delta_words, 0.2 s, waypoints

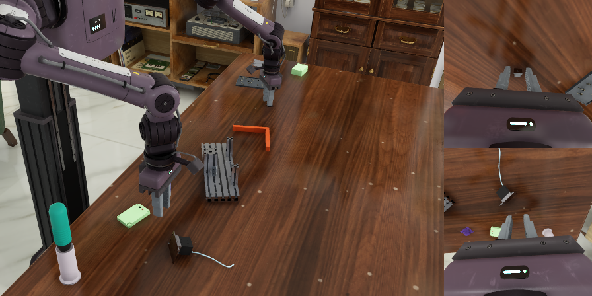R -107 700 826, 0 100 0, -36 -1 -93, 24. L 219 847 1671, 0 100 0, -28 0 96, 32. Base. Camera 873, 2 54 84, 100 -4 0

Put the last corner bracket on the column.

R right 0 L down 8 tipaway 0 B500500500
